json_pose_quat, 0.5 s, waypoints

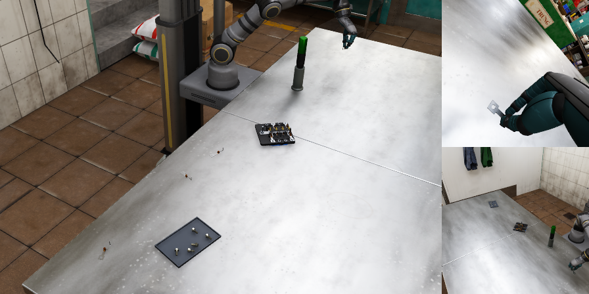R 496 273 94, -7 -8 -99, 87 -49 -2, 0, tips 13 31 105, 14 45 106, 5 37 60. Base. Camera 998 -1553 949, -41 68 -61, 85 53 1
{"arm": {"position": [0.496, 0.273, 0.094], "rotation": [0.018, 0.861, 0.506, -0.049], "gripper": 0.000, "thumb": [0.013, 0.031, 0.105], "index": [0.014, 0.045, 0.106], "middle": [0.005, 0.037, 0.060]}, "base": [0.000, 0.000, 0.000]}

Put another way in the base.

{"arm": {"position": [0.545, 0.256, 0.144], "rotation": [0.033, 0.661, 0.748, -0.041], "thumb": [0.013, 0.034, 0.104], "index": [0.014, 0.042, 0.105], "middle": [0.005, 0.037, 0.059]}}
